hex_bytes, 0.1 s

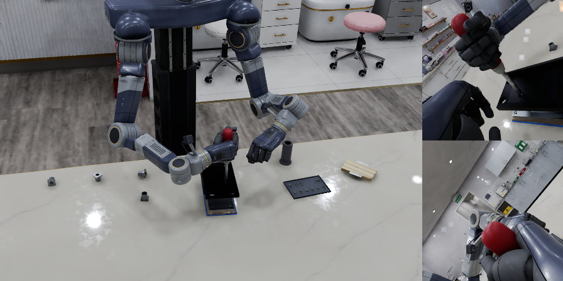R 90 893 1350, 30 -11 95, 95 -9 -31, 0, tips 35 62 104, 20 35 71, 5 35 68, -9 32 63, -22 31 60. L 175 1002 1314, -21 96 -20, 69 29 66, 6, tips 18 -32 107, 18 -62 108, 7 -43 74, -10 -40 66, -21 -40 59. Base. Camera 1149, 1 57 82, 100 -2 0

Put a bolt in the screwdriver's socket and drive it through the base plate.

7F980B7FC800800800FFF800800800800800800800800800800800800800800800800800800800800800F1F800800800800800800800800800800800800800800800800800800
